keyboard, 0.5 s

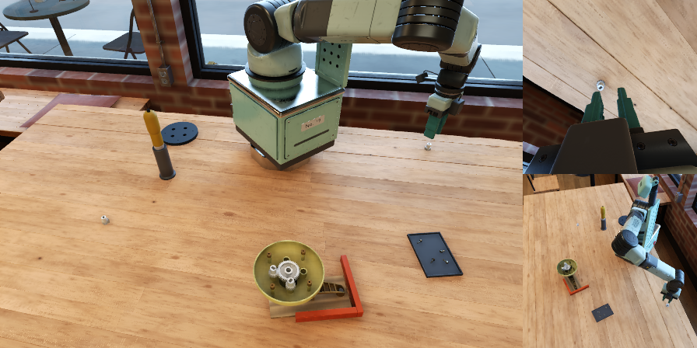R 477 588 815, 0 100 -1, -77 -1 -63, 24. Camera 667, -3 67 74, 100 4 0

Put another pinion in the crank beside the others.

> d13 f18 w11 q1
